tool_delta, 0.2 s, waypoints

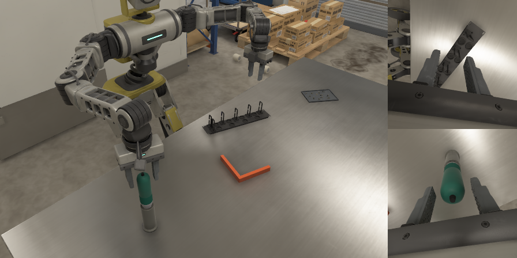R -133 622 574, 0 100 0, -91 0 -41, 56. L 258 651 1188, 0 100 -1, 70 0 -72, 39. Base. Camera 1590, 0 62 78, 100 0 0

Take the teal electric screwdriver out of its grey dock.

R500500514501500501500 L501501500 B500500500
